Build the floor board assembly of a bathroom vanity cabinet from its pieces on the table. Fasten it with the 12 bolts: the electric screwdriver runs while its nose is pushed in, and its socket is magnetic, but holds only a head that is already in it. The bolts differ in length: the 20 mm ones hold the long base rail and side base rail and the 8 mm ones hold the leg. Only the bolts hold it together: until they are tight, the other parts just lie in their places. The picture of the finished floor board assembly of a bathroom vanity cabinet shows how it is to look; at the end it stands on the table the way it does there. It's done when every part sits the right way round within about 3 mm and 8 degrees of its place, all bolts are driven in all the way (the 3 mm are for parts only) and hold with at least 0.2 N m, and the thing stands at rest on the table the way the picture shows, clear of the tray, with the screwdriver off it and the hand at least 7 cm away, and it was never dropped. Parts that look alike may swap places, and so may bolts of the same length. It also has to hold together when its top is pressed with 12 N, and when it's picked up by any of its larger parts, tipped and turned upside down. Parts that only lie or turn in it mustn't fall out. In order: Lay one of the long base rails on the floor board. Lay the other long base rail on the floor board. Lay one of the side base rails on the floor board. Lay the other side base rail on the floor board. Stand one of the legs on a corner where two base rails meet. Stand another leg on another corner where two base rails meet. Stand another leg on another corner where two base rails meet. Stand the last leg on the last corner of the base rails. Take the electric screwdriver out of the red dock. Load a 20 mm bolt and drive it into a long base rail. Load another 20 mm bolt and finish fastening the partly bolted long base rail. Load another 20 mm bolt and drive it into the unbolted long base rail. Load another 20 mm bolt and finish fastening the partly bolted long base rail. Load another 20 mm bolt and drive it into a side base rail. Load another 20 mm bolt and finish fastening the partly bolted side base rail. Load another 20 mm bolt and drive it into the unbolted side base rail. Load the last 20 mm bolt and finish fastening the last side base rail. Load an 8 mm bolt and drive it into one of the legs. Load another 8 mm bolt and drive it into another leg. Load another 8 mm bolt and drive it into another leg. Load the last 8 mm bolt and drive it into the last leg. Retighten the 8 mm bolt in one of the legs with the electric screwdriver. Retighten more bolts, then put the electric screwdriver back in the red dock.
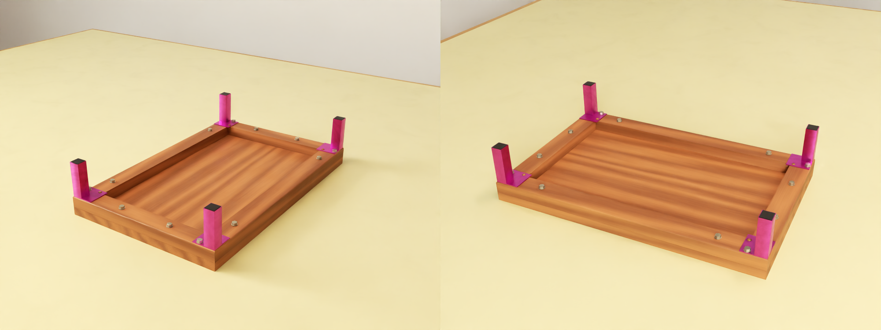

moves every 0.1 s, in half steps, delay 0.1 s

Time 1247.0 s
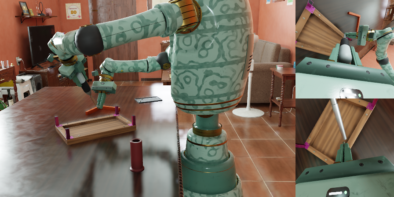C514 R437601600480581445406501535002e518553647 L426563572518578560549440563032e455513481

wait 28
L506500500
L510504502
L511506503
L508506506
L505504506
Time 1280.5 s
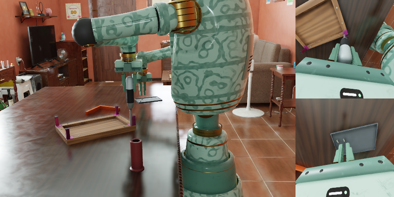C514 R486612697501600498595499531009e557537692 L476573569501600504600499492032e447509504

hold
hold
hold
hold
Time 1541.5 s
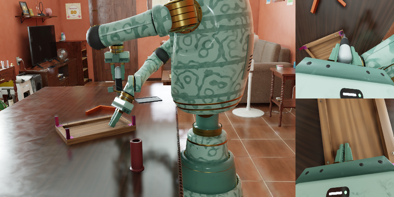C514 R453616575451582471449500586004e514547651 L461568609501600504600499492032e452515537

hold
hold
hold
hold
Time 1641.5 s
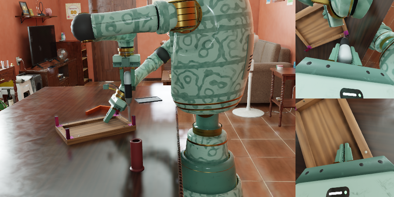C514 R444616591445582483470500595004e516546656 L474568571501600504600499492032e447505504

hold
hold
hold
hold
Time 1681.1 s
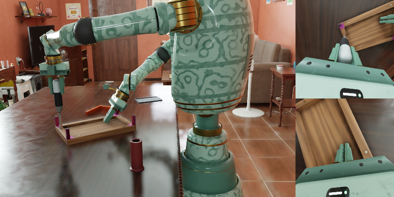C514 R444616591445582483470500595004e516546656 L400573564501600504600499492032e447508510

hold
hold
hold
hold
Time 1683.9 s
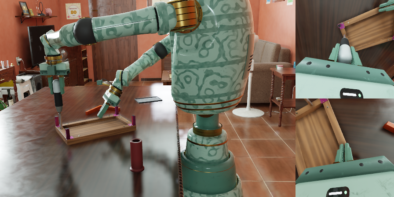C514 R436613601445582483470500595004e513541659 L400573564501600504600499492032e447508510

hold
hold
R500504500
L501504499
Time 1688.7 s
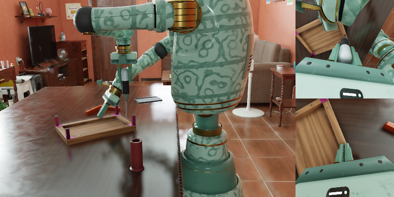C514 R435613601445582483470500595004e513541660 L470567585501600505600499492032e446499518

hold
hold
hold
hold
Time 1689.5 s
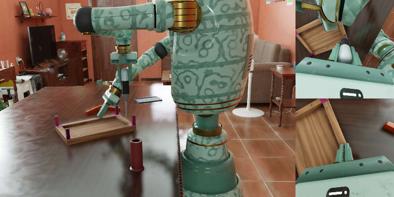C514 R435613601445582483470500595004e513541660 L471567585501600505600499492032e446499518

hold
hold
hold
hold
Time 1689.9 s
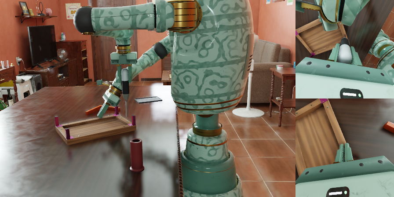C514 R435613601445582483470500595004e513541660 L471567585501600505600499492032e446499518

hold
hold
hold
hold
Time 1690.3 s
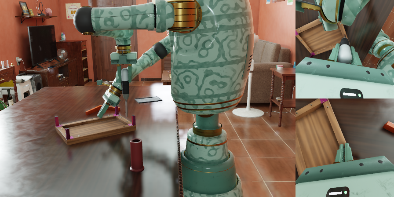C514 R435613601445582483470500595004e513541660 L471567585501600505600499492032e446499518

hold
hold
hold
hold
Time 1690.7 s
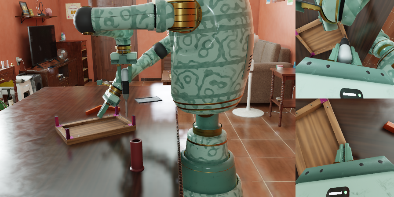C514 R435613601445582483470500595004e513541660 L471567585501600505600499492032e446499518

hold
hold
hold
hold
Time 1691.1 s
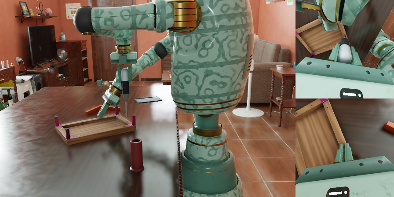C514 R435613601445582483470500595004e513541660 L471567585501600505600499492032e446499518

hold
hold
hold
hold
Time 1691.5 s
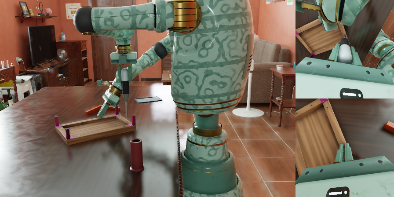C514 R435613601445582483470500595004e513541660 L471567585501600505600499492032e446499518

hold
hold
hold
hold
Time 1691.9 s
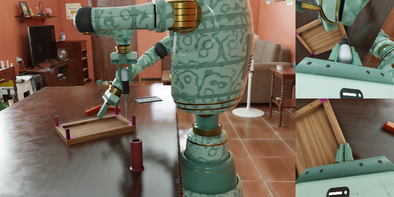C514 R435613601445582483470500595004e513541660 L471567585501600505600499492032e446499518

hold
hold
hold
hold
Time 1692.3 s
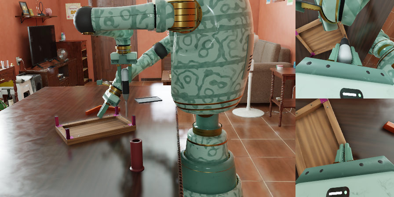C514 R435613601445582483470500595004e513541660 L470567585501600505600499492032e446499518

hold
hold
hold
hold
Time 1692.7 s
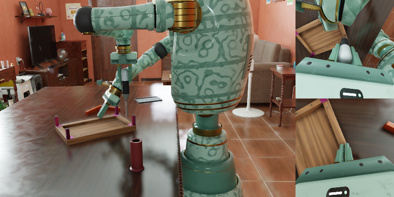C514 R435613601445582483470500595004e513541660 L470567585501600505600499492032e446499518

hold
hold
hold
hold
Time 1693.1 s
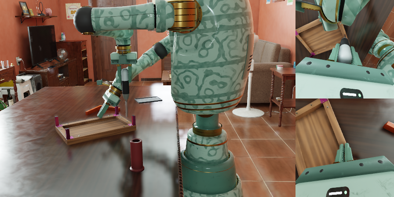C514 R435613601445582483470500595004e513541660 L471567585501600505600499492032e446499518

hold
hold
hold
hold
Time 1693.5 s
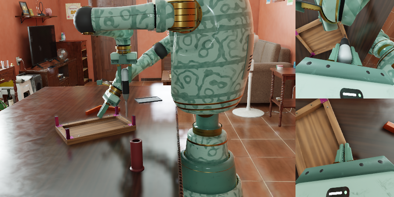C514 R435613601445582483470500595004e513541660 L471567585501600505600499492032e446499518

hold
hold
hold
hold
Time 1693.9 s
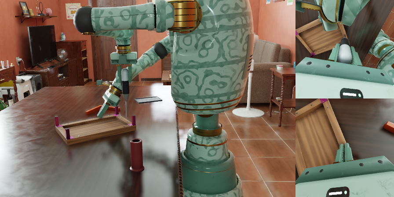C514 R435613601445582483470500595004e513541660 L471567585501600505600499492032e446499518

hold
hold
hold
hold
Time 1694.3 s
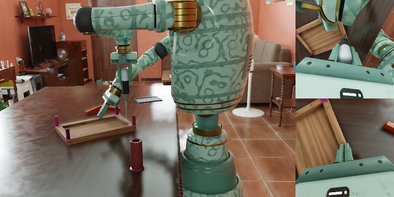C514 R435613601445582483470500595004e513541660 L471567585501600505600499492032e446499518

hold
hold
hold
hold
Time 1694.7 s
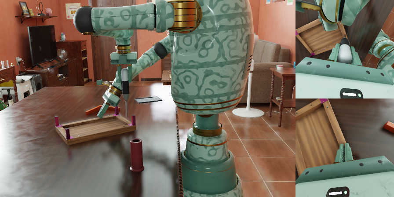C514 R435613601445582483470500595004e513541660 L470567585501600505600499492032e446499518

hold
hold
hold
hold
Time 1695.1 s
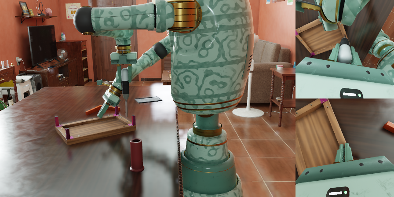C514 R435613601445582483470500595004e513541660 L471567585501600505600499492032e446499518

hold
hold
hold
hold
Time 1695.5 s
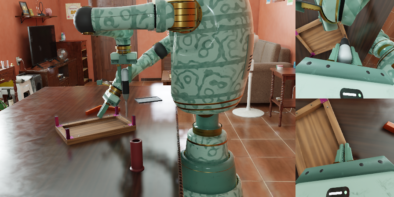C514 R435613601445582483470500595004e513541660 L471567585501600505600499492032e446499518

hold
hold
hold
hold
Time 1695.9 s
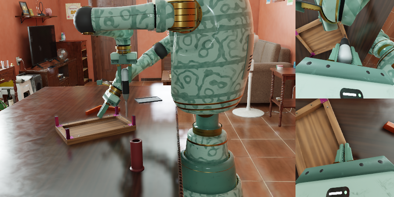C514 R435613601445582483470500595004e513541660 L471567585501600505600499492032e446499518

hold
hold
hold
hold
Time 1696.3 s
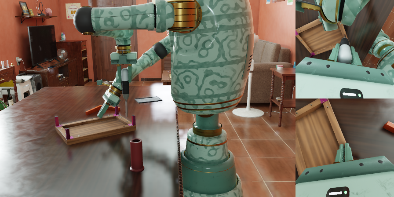C514 R435613601445582483470500595004e513541660 L470567585501600505600499492032e446499518

hold
hold
hold
hold
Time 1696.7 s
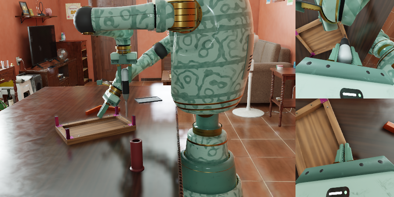C514 R435613601445582483470500595004e513541660 L471567585501600505600499492032e446499518

hold
hold
hold
hold
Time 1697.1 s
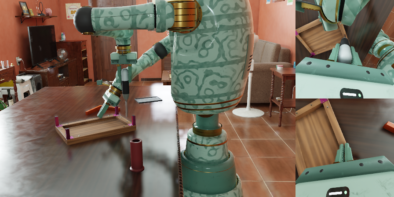C514 R435613601445582483470500595004e513541660 L471567585501600505600499492032e446499518

hold
hold
hold
hold
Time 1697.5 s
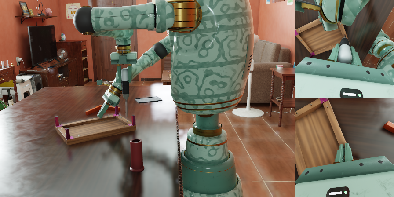C514 R435613601445582483470500595004e513541660 L471567585501600505600499492032e446499518

hold
hold
hold
hold
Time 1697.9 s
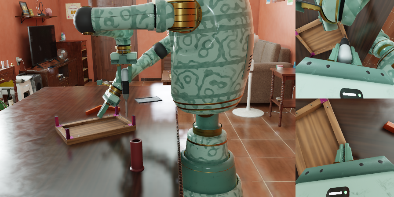C514 R435613601445582483470500595004e513541660 L470567585501600505600499492032e446499518

hold
hold
hold
hold
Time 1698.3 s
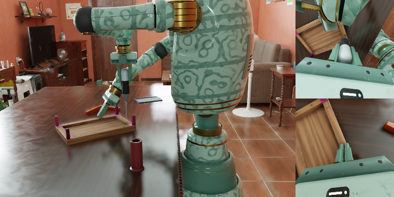C514 R435613601445582483470500595004e513541660 L470567585501600505600499492032e446499518

hold
hold
hold
hold
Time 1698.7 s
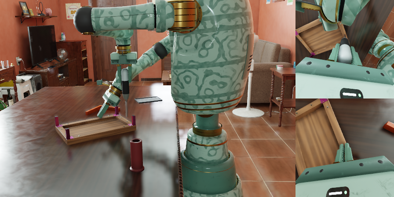C514 R435613601445582483470500595004e513541660 L470567585501600505600499492032e446499518

hold
hold
hold
hold
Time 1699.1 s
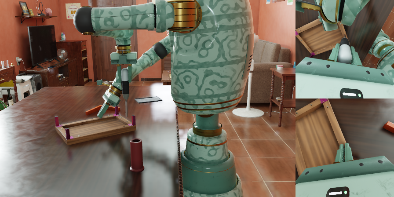C514 R435613601445582483470500595004e513541660 L470567585501600505600499492032e446499518

hold
hold
hold
hold
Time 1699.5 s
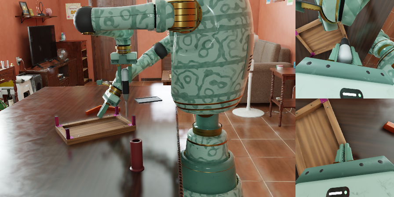C514 R435613601445582483470500595004e513541660 L470567585501600505600499492032e446499518

hold
hold
hold
hold
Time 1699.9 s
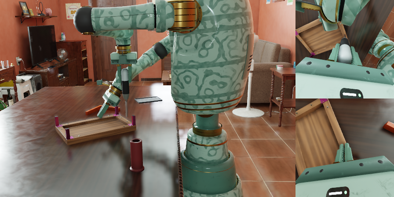C514 R435613601445582483470500595004e513541660 L470567585501600505600499492032e446499518

hold
hold
hold
hold
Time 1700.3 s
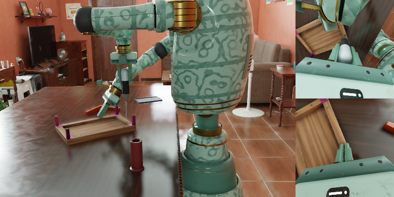C514 R435613601445582483470500595004e513541660 L470567585501600505600499492032e446499518

hold
hold
hold
hold
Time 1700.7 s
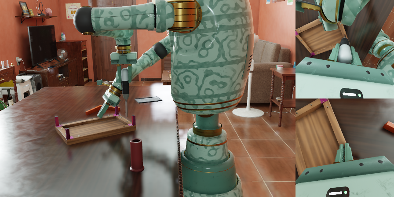C514 R435613601445582483470500595004e513541660 L470567585501600505600499492032e446499518

hold
L501500499
L502506496
L502512496
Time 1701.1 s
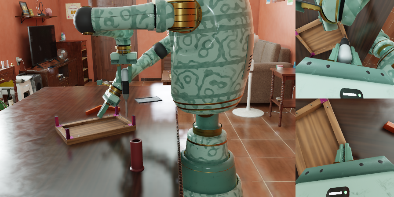C514 R435613601445582483470500595004e513541660 L471567585501600505600499492032e446500518

L502514496
L500512497
L500510497
hold
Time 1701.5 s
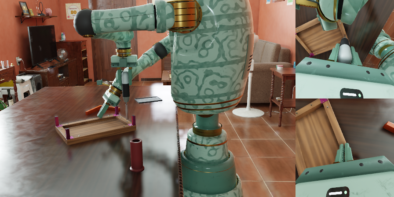C514 R435613601445582483470500595004e513541660 L471570584501600505600499492032e446502517

L501500499
hold
hold
L500498500
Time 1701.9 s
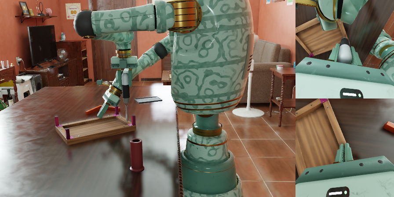C514 R435613601445582483470500595004e513541660 L471571584501600505600499492032e447503517

hold
hold
hold
hold
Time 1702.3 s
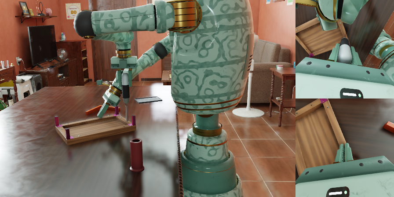C514 R435613601445582483470500595004e513541660 L471571584501600505600499492032e447503517

hold
hold
hold
hold
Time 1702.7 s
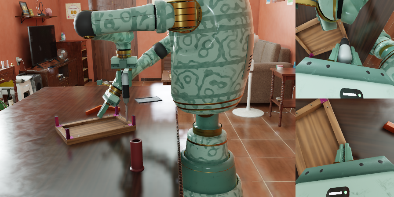C514 R435613601445582483470500595004e513541660 L471571584501600505600499492032e447503517

L500502500
L500508500
L501510501
L501510501
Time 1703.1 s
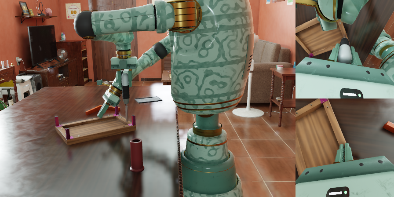C514 R435613601445582483470500595004e513541660 L471572584501600504600499492032e447503517

L500510500
L500508500
hold
L500508500
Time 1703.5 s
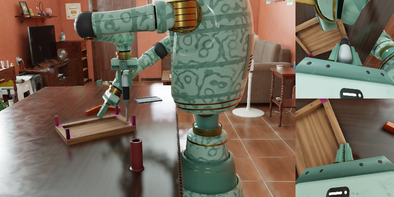C514 R435613601445582483470500595004e513541659 L471573584501600504600499493032e447504517

hold
hold
L500508500
hold
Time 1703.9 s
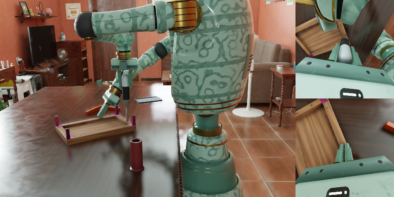C514 R435613601445582483470500595004e513541659 L471573584501600504600499492032e447504517

L500510500
hold
hold
L500508500
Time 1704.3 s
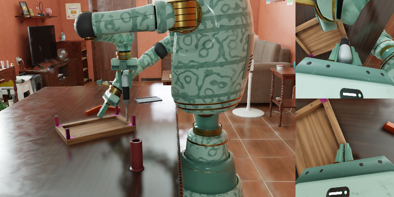C514 R435613601445582483470500595004e513541659 L471573584501600504600499492032e447504517

hold
hold
hold
hold
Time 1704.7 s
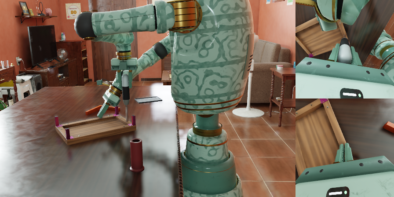C514 R435613601445582483470500595004e513541659 L471573584501600504600499492032e447504517

Le498474507
hold
hold
L500510500
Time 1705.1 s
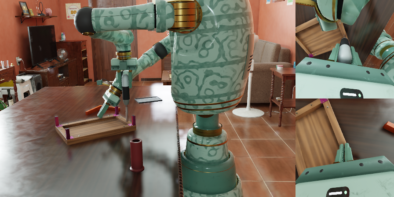C514 R435613601445582483470500595004e513541660 L471573584501600504600499492032e446500518

hold
L500508500
hold
L500510500
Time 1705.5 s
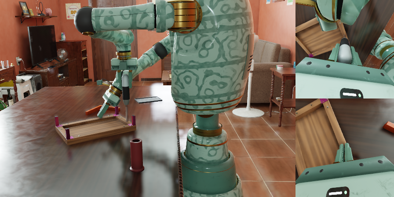C514 R435613601445582483470500595004e513541660 L471573584501600504600499492032e446500519

hold
hold
hold
hold
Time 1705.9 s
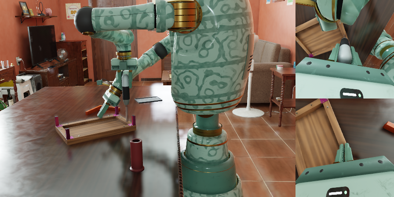C514 R435613601445582483470500595004e513541660 L471573584501600504600499492032e446500519

hold
hold
hold
hold
